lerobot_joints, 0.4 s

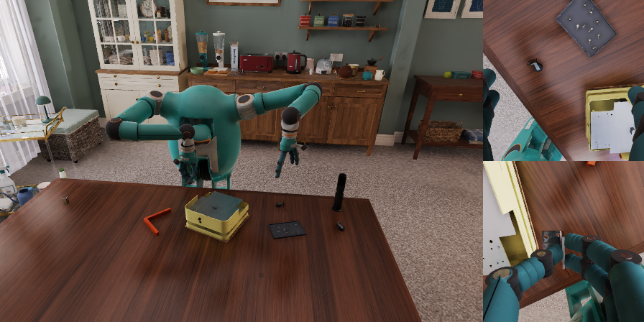R joints 88 33 -77 120 -95 88 43, 290 -5 162, -1 -2 -100, -46 -89 2, 0, tips 0 -8 145, 12 7 146, -12 7 147. L joints 77 109 -69 117 -74 83 -4, 332 441 271, 0 0 -100, 87 -50 0, 126, tips 0 75 145, 12 -74 147, -12 -74 147. Torso joints 487. Base. Camera 1554 379 922, -88 -10 -46, -11 99 1
{"right_j1.pos": 88.1, "right_j2.pos": 32.9, "right_j3.pos": -76.7, "right_j4.pos": 120.5, "right_j5.pos": -95.1, "right_j6.pos": 88.0, "right_j7.pos": 42.8, "right_grip.pos": 0, "right_thumb_x.pos": 0.0, "right_thumb_y.pos": -7.5, "right_thumb_z.pos": 145.4, "right_index_x.pos": 11.5, "right_index_y.pos": 7.5, "right_index_z.pos": 146.3, "right_middle_x.pos": -11.5, "right_middle_y.pos": 6.5, "right_middle_z.pos": 146.7, "left_j1.pos": 77.1, "left_j2.pos": 109.1, "left_j3.pos": -69.4, "left_j4.pos": 116.6, "left_j5.pos": -73.7, "left_j6.pos": 83.3, "left_j7.pos": -3.8, "left_grip.pos": 100, "left_thumb_x.pos": 0.0, "left_thumb_y.pos": 75.1, "left_thumb_z.pos": 145.4, "left_index_x.pos": 11.5, "left_index_y.pos": -74.1, "left_index_z.pos": 146.5, "left_middle_x.pos": -11.5, "left_middle_y.pos": -74.1, "left_middle_z.pos": 146.5, "t1.pos": 487.2, "forward.pos": 0.0, "left.pos": 0.0, "turn_left.pos": 0.0}

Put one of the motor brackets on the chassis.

{"right_j1.pos": 91.3, "right_j2.pos": 18.9, "right_j3.pos": -77.2, "right_j4.pos": 105.1, "right_j5.pos": -95.0, "right_j6.pos": 87.8, "right_j7.pos": 35.3, "right_grip.pos": 0, "right_thumb_x.pos": 0.0, "right_thumb_y.pos": 0.6, "right_thumb_z.pos": 141.6, "right_index_x.pos": 11.5, "right_index_y.pos": 0.4, "right_index_z.pos": 143.6, "right_middle_x.pos": -11.5, "right_middle_y.pos": -0.5, "right_middle_z.pos": 143.8, "left_j1.pos": 77.1, "left_j2.pos": 109.1, "left_j3.pos": -69.4, "left_j4.pos": 116.6, "left_j5.pos": -73.7, "left_j6.pos": 83.3, "left_j7.pos": -3.8, "left_grip.pos": 100, "left_thumb_x.pos": 0.0, "left_thumb_y.pos": 75.2, "left_thumb_z.pos": 145.4, "left_index_x.pos": 11.5, "left_index_y.pos": -74.1, "left_index_z.pos": 146.5, "left_middle_x.pos": -11.5, "left_middle_y.pos": -74.1, "left_middle_z.pos": 146.5, "t1.pos": 487.2, "forward.pos": 0.0, "left.pos": 0.1, "turn_left.pos": 0.0}
